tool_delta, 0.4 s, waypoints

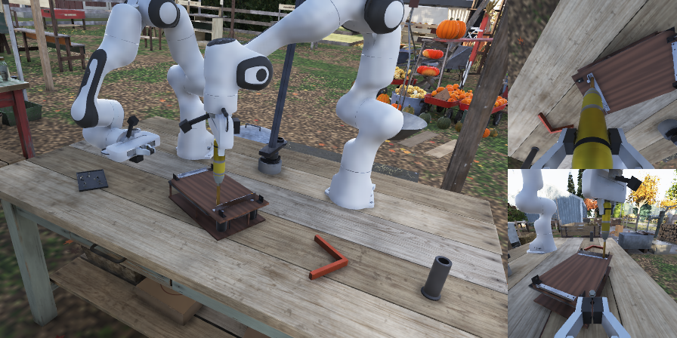R -316 482 1087, 89 1 -45, -45 0 -89, 2. L -66 373 899, 2 100 0, -25 1 97, 34. Camera 648, 3 43 90, 100 -8 0

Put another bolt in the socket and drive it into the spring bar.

R500500500500500500499 L499500498500501495466
